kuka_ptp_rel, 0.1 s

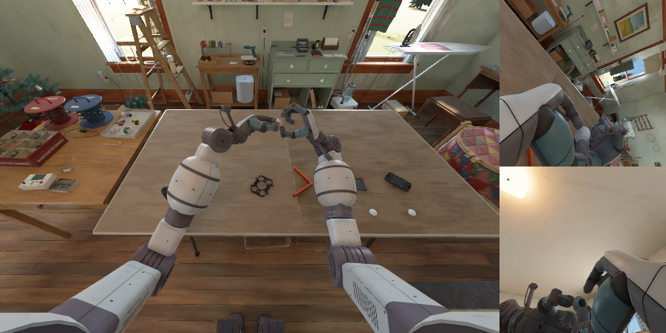R joints 39 11 1 83 132 -72 -59, 706 -115 1111, 1 100 0, 35 -1 94, 16, tips 24 32 133, 26 84 135, 9 54 93. L joints 39 12 -23 109 54 -51 80, 701 -112 1105, -1 -100 0, -94 1 34, 10, tips 24 -35 133, 26 -77 135, 9 -54 84. Torso joints 523. Base. Head 0 50. Camera 160 0 1493, 64 0 -77, 0 -100 0

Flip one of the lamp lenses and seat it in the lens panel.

R: PTP_REL {A1 0.04, A2 -0.04, A3 -0.04, A4 0.02, A5 -0.05, A6 0.07, A7 0.02}
L: GRIP(7.3)
